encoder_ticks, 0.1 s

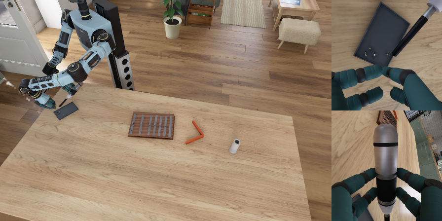R joints 33 6 -53 93 77 -60 -20, 378 191 147, -17 89 -42, 42 45 78, 26, tips 18 -22 130, 19 20 130, -19 21 131, -19 -21 131. L joints 80 21 -90 57 86 -100 -26, 537 184 97, -27 16 -95, -43 87 26, 0, tips 1 -1 132, 19 -13 105, -19 -13 106, -19 13 106. Torso joints 669. Base. Camera 633 1360 1166, -44 -46 -77, -72 70 -1
2421,2119,1449,3104,2926,1361,1817,26,18,-22,130,19,20,130,-19,21,131,-19,-21,131,2961,2285,1028,2695,3026,910,1753,0,1,-1,132,19,-13,105,-19,-13,106,-19,13,106,669,0,0,2048

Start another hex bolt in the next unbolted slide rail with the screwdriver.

2421,2119,1448,3107,2923,1362,1820,11,18,-1,122,20,-11,114,-18,-12,113,-18,12,114,2961,2289,1028,2701,3026,910,1755,0,1,-1,132,19,-13,105,-19,-13,106,-19,13,106,669,5,-8,2048
